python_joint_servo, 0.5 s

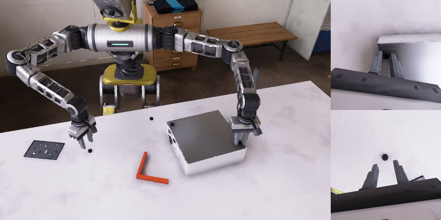R joints 96 33 -115 100 -89 67 5, 433 -134 814, -1 0 -100, 87 -49 -1, 36. L joints 91 69 -101 69 -86 80 4, 460 514 858, 1 0 -100, 7 -100 0, 19. Torso joints 364. Base. Camera 1261 209 1710, -76 0 -65, -1 100 0
right.servo_j([1.669, 0.575, -2.015, 1.753, -1.556, 1.171, 0.089])
right.gripper.move(0.036)
left.servo_j([1.581, 1.205, -1.768, 1.206, -1.499, 1.392, 0.062])
left.gripper.move(0.019)
torso.move(0.364)
base.move(0.000, 0.000, 0.000)

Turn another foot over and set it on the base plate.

left.servo_j([1.595, 1.209, -1.762, 1.210, -1.502, 1.411, 0.063])
left.gripper.move(0.030)
